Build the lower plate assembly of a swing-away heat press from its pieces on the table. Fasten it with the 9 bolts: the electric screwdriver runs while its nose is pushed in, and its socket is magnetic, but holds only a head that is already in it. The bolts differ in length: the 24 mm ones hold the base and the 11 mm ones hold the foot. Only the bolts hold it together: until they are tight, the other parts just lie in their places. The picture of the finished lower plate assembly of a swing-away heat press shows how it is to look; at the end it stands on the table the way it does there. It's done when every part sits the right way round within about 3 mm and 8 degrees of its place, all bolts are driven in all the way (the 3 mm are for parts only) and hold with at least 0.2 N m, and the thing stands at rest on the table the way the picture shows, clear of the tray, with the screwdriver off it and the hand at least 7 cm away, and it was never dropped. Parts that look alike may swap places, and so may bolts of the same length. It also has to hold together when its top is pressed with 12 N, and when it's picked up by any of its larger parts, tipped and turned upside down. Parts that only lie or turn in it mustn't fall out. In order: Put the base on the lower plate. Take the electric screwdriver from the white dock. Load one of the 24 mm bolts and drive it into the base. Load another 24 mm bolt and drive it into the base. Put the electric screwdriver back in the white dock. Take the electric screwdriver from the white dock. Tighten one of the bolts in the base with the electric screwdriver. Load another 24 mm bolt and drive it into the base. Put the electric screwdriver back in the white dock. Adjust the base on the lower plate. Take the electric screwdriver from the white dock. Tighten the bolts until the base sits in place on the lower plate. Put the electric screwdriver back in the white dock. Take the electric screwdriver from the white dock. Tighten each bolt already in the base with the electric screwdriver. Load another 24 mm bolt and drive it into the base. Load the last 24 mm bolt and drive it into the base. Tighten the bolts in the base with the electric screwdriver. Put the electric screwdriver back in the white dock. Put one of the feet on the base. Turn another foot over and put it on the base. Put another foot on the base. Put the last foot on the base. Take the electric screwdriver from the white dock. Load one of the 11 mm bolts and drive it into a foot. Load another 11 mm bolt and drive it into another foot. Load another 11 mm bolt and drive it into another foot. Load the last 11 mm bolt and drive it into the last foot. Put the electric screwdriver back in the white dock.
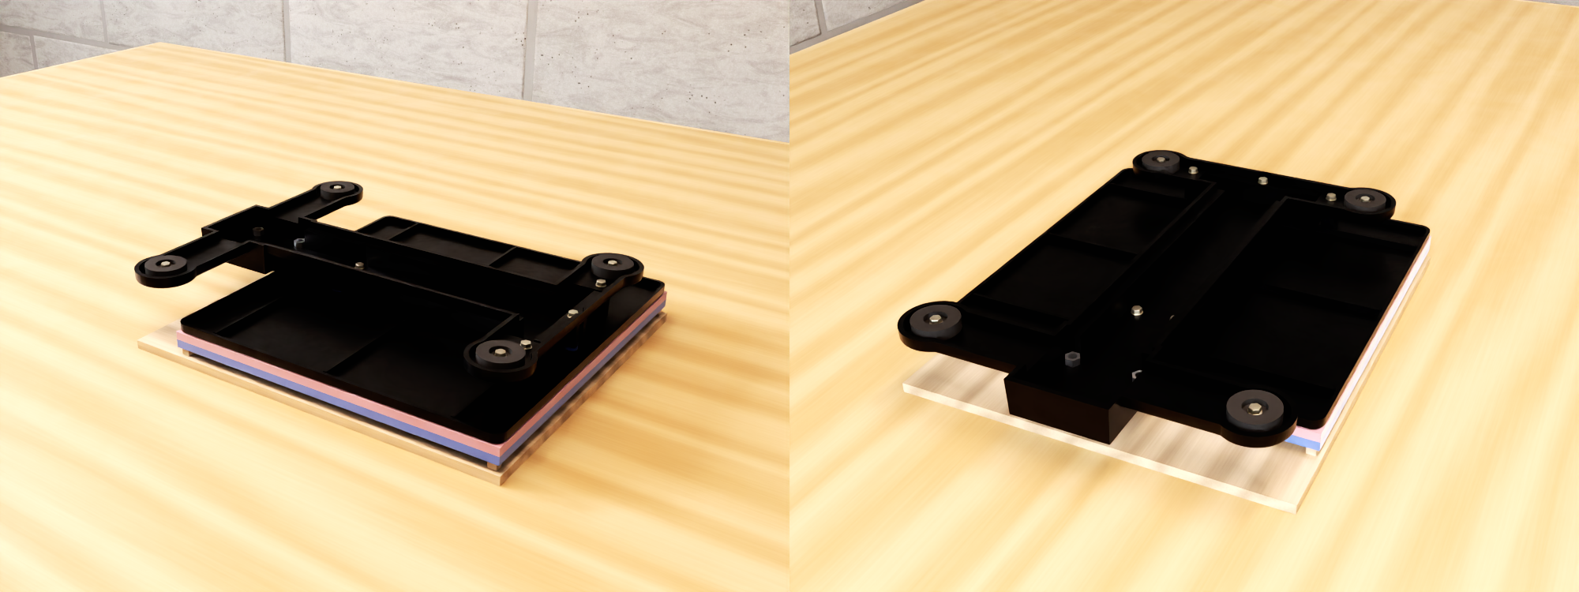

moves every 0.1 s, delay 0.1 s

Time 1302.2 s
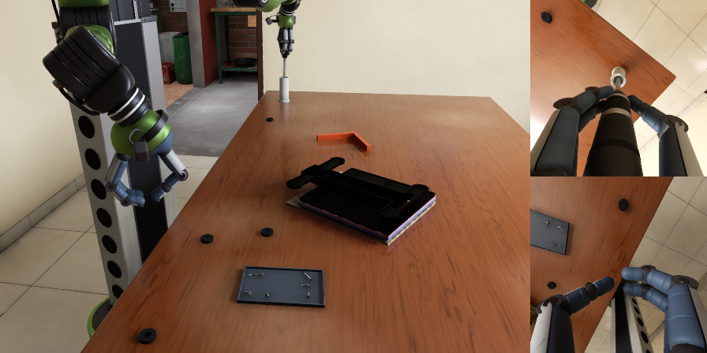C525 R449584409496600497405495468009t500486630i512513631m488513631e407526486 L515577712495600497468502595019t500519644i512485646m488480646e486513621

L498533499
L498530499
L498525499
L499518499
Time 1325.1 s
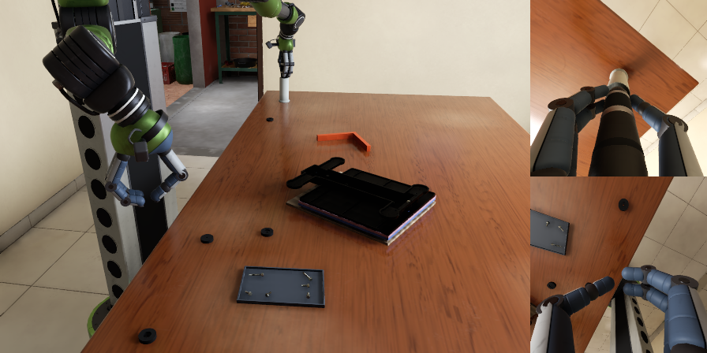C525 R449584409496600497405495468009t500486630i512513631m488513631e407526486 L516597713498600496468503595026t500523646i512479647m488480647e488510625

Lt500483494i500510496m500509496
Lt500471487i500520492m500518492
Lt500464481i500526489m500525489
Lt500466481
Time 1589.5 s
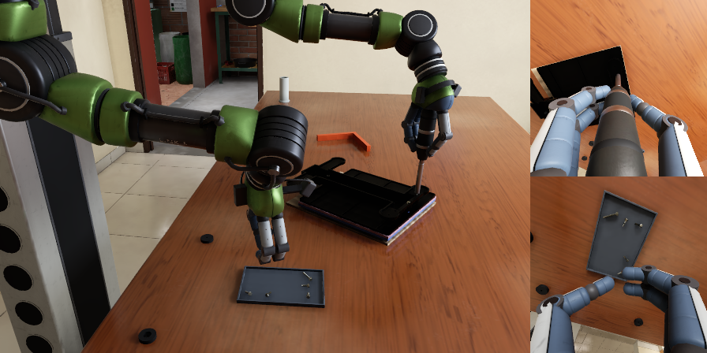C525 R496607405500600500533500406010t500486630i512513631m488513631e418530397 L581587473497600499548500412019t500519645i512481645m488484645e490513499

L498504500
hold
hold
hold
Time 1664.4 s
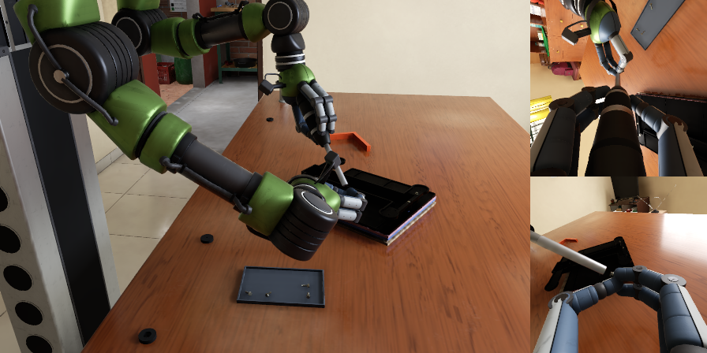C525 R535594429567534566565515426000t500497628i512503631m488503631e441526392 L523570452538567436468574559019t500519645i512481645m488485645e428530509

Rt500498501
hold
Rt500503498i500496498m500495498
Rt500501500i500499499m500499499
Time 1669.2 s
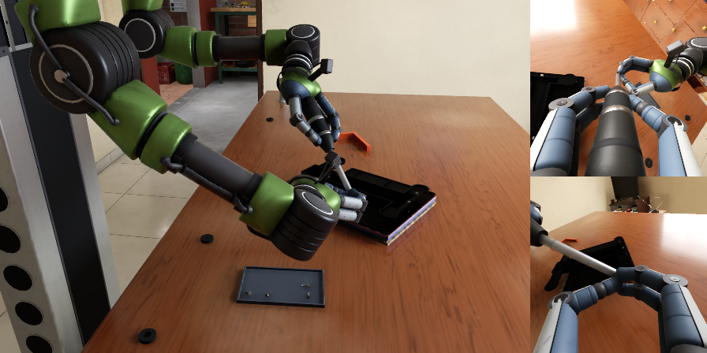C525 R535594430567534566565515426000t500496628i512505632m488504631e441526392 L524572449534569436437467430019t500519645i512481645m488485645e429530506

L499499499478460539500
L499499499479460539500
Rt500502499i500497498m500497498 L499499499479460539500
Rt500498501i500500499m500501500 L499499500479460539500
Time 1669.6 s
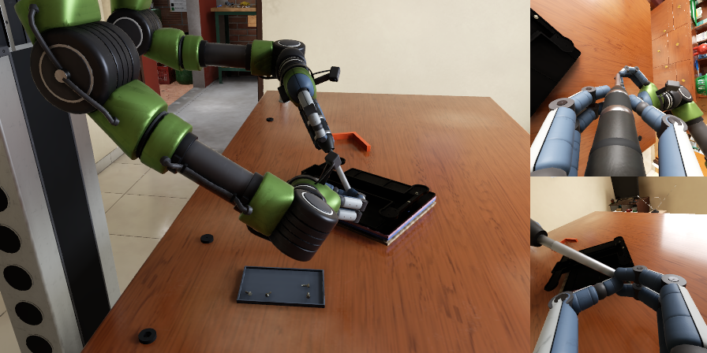C525 R535594429567534566565515426000t500497628i512503631m488502631e441526392 L524572449533568434491433426019t500519645i512481645m488485645e422529507

L499499500480462537500
Rt500499501 L499500500487475524500
Rt500501500i500499499m500499499 L499500499496492507500
Ri500498499 L499501499502503497500
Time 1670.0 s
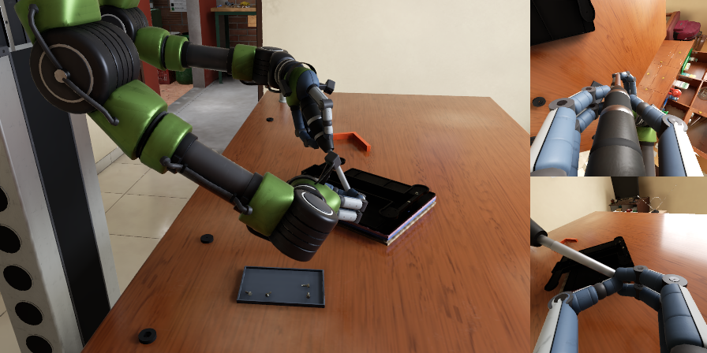C525 R535594429567534566566515426000t500497628i512504631m488504631e441526392 L524572449533567433540426446019t500519645i512481645m488485645e415528508

L499501499504506494500
Rt500504498i500494497m500494497 L499501499503505495500
hold
hold
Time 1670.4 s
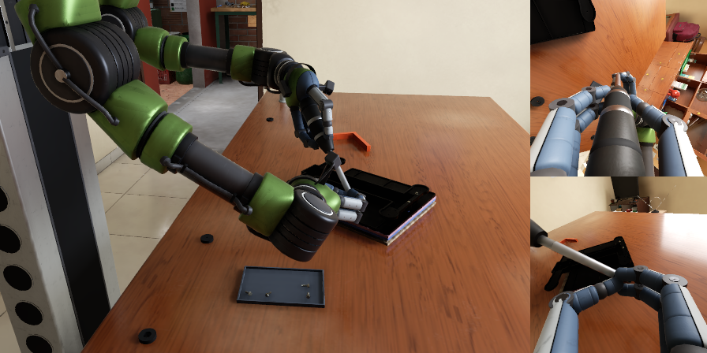C525 R535594429567534566565516426000t500498628i512504631m488503631e441526392 L524572449533566433533425442019t500519645i512481645m488485645e416528508

hold
hold
hold
hold
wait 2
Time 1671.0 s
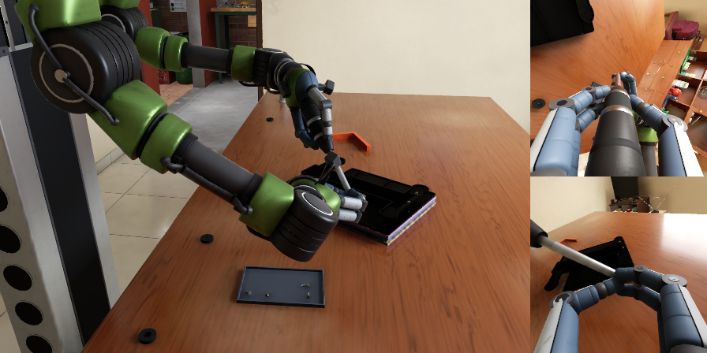C525 R535594429567534566565516426000t500498628i512504631m488503631e441526392 L524572449534566433532425442019t500519645i512481645m488485645e416528508

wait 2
Rt500503498
Rt500502499i500496498m500496498
R499499500t500501499m500497498
R500500500i500497499
Rm500497499
R500500499t500501500
R500501498i500498499m500498499
R500501498
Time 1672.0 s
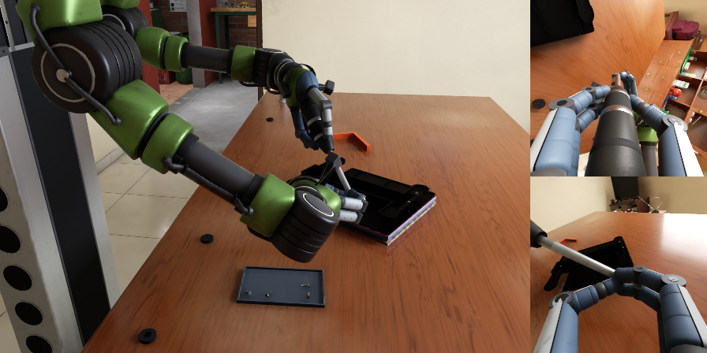C525 R535595429567534566566515426000t500497629i512503631m488503631e442526392 L524572448534566433532425442019t500519645i512481645m488485645e416528508

R501502498t500501500 L499499500
R501503497
R502503497t500498500i500501499m500501499
R502503497
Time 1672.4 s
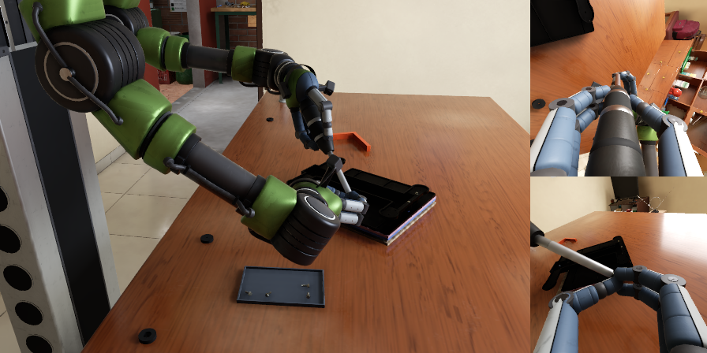C525 R536595428567534566565515426000t500496629i512503631m488503631e444526391 L524573448533567433532425441019t500519645i512481645m488485645e417528508

R501502498
R500501498
Rt500501500i500499499m500499499
hold
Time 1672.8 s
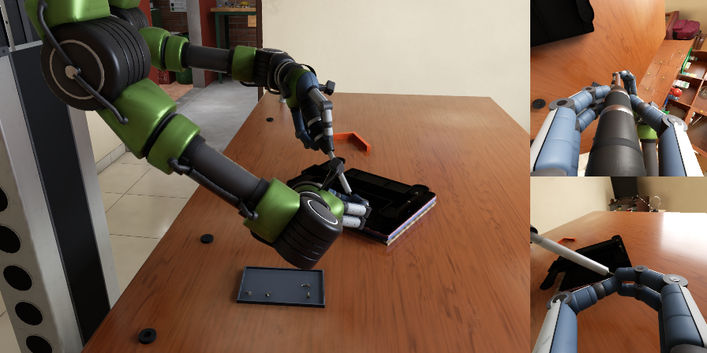C525 R536596428567534566565516426000t500495628i512504631m488504631e445525391 L524572448533567433532425441019t500519645i512481645m488485645e417528508

hold
Ri500499500
hold
hold
Rt500500501
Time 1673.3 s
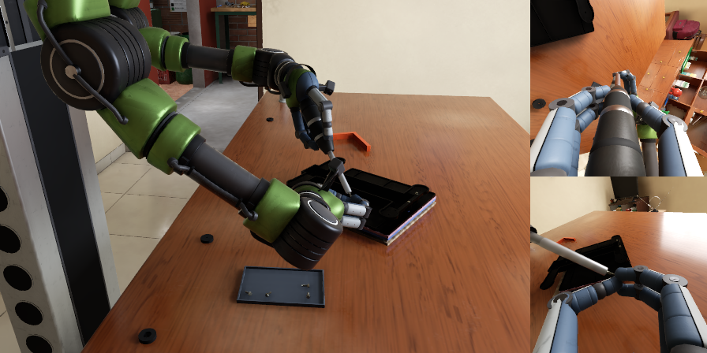C525 R536596427567534566565515426000t500496628i512504631m488504631e445525391 L524572448533567433532425441019t500519645i512481645m488485645e417528508

hold
hold
hold
hold
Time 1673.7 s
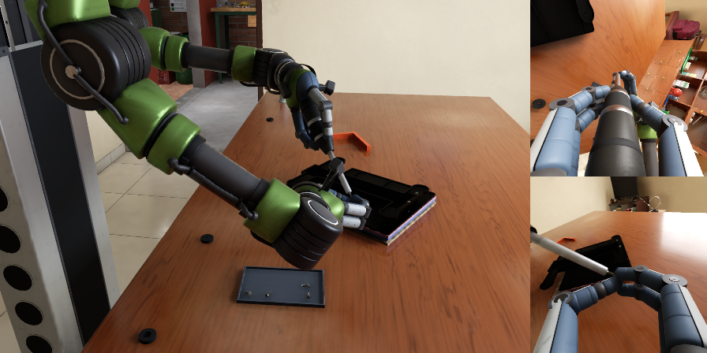C525 R536596427567534566565515426000t500496629i512504631m488504631e445525391 L524572448533567433532425441019t500519645i512481645m488485645e417528508

hold
hold
hold
hold
hold
hold
hold
hold
hold
hold
hold
hold
hold
hold
hold
hold
hold
hold
hold
hold
hold
hold
hold
hold
hold
hold
hold
hold
hold
hold
hold
Li500526489
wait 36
Rt500499500i500500499m500501500
Rt500497500i500502499m500502500
Rt500494501i500504500m500505500
Rt500494501i500505500m500505500
Rt500495500
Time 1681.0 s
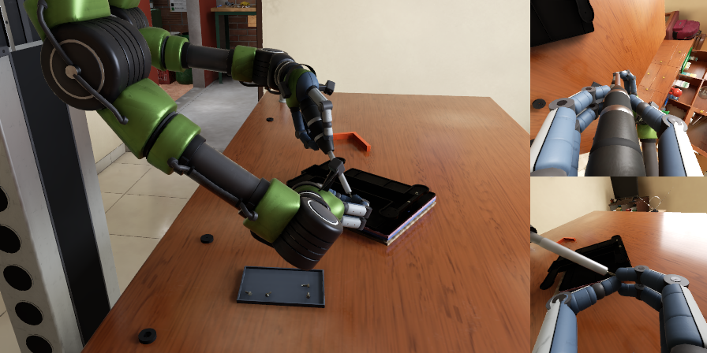C525 R536596427567534566565515426000t500492629i512507631m488507631e445525391 L524572448533567433532425441019t500519645i512481645m488484645e417528508

Rt500497500
Rt500497500i500503500m500502500
Rm500502500 L499498501
R498499499t500498500i500503500m500503500 L498497502
R496498498 L498495503
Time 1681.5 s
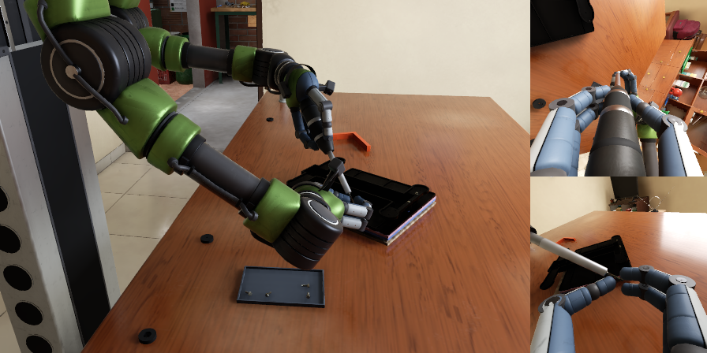C525 R536596427567534566565515426007t500487630i512511631m488511631e445525391 L524572448533567433532426441019t500519645i512481645m488484645e416528508

R494497495t500499500 L499494504
R491496492 L502493506
R488496486 L507492507
R485495481499501500500 L514491508
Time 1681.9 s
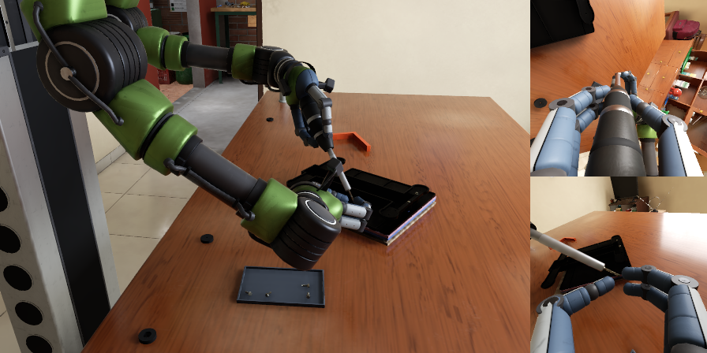C525 R535596426567534566565515426009t500486630i512513631m488513631e443526391 L524571449533567433532426441019t500519645i512481645m488484645e416528508

R482494473499504500500 L521491508501500500500
R479492464498507501500 L529492507503502500500
R477491455497511502500 L534493506507504501500
R475489448496515503500 L538494505512507501500
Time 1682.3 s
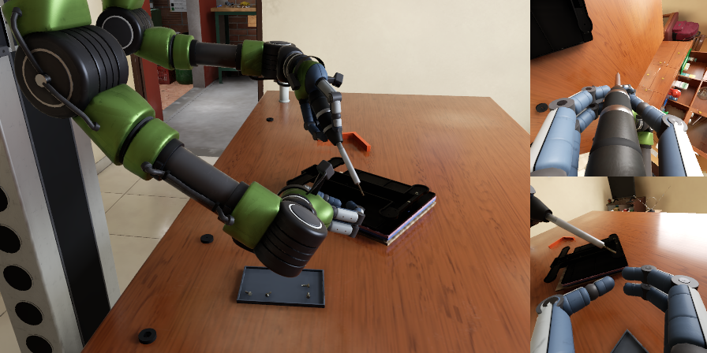C525 R530594417569535563562515423010t500486630i512513631m488513631e432528391 L531569452532568434531426440019t500519645i512481645m488484645e424529506

R473489443495518504500 L540495503518510502500
R471488439496521505500 L541496502524513503500
R470488437496523506500 L541496501528514504500
R470488436497524507500 L541497501531514506500
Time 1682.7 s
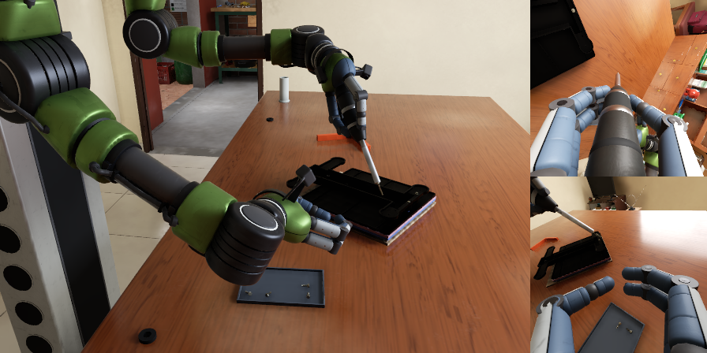C525 R522591399578541547546513412010t500486630i512513631m488513631e418530395 L543568453524580445525440424019t500519645i512481645m488484645e442530505

R471488436497524508500 L541497500533512509500
R471488437498524508500 L540498499534510511500
R471487436499525509500 L537500499532507512500
R471488436500525509500 L531503499528505511500
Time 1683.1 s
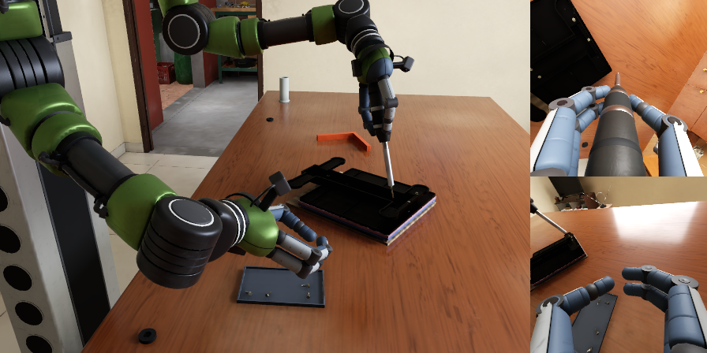C525 R513587378583549525521514403010t500486630i512513631m488513631e411530401 L556569454509596473518472406019t500519645i512481645m488485645e465526500

R471488436500525509500 L524507499523503509500
R471488436501524509500 L517511500517502507500
R471488437501524509500 L510515500511501505500
R472488437501523509500 L505516500
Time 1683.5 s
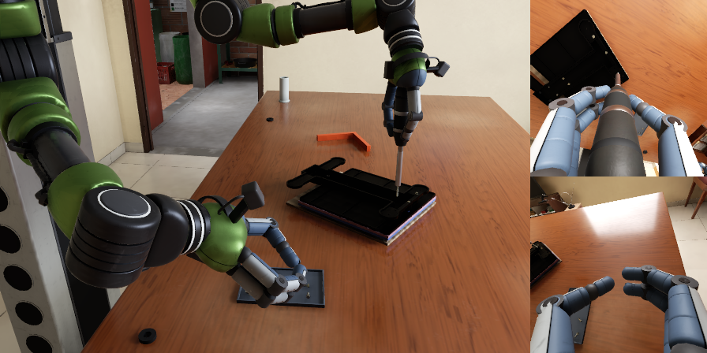C525 R506584360582556507498515401010t500486630i512513631m488513631e409530405 L563572454499600495516495401019t500519645i512481645m488485645e476521495

R474489441502521508500 L501515500
R477490448502518507500 L500512501
R482492458501514505500 L500507501
R487494470501511504500
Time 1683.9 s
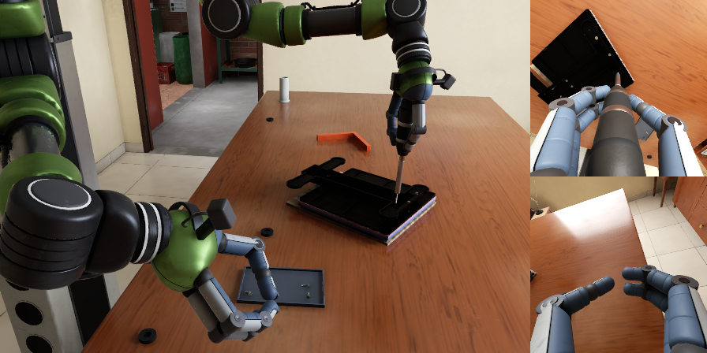C525 R497581340576564488472516405010t500486630i512513631m488513631e412530404 L564577454497600500516501401019t500519645i512481645m488485645e480519494

R491496481
R495497489
hold
hold
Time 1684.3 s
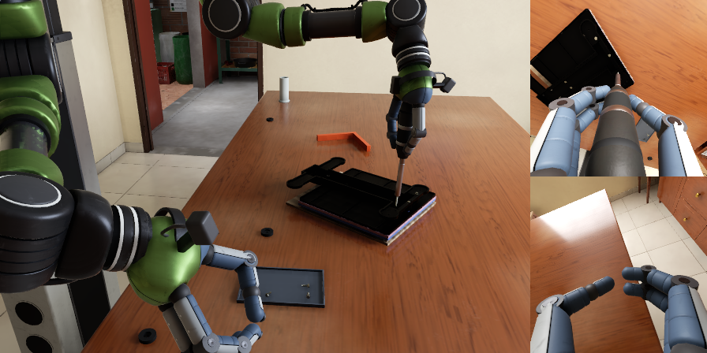C525 R495580333573566483465516408010t500486630i512513631m488513631e412530403 L564578454497600500516501401019t500519645i512481645m488485645e480519494

hold
hold
hold
hold
hold
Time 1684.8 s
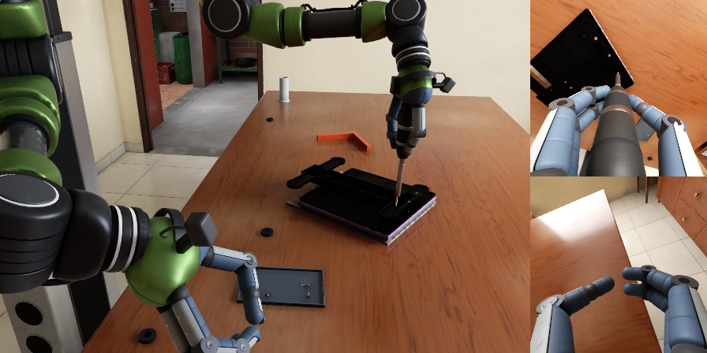C525 R495580333573566483465515408010t500486630i512513631m488513631e412530403 L564578454497600500516501401019t500519645i512481645m488485645e480519494

hold
hold
hold
hold
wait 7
